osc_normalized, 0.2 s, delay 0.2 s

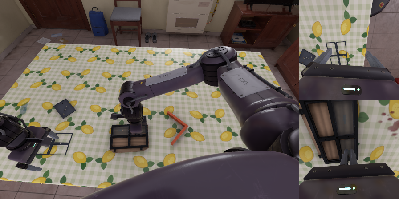R 418 -73 34, 7 -6 -100, 95 -29 8, 5. L 402 300 130, 0 0 -100, -87 50 0, 110. Base. Head -20 55. Camera 124 -23 707, 54 -20 -82, -34 -94 0

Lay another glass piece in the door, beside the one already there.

[0.000, 0.008, 0.001, 0.012, -0.004, 0.000, 0.92, 0.000, 0.000, 0.000, 0.000, 0.000, 0.000, -1.00, 0.000, 0.000, 0.000, 0.000, 0.000]
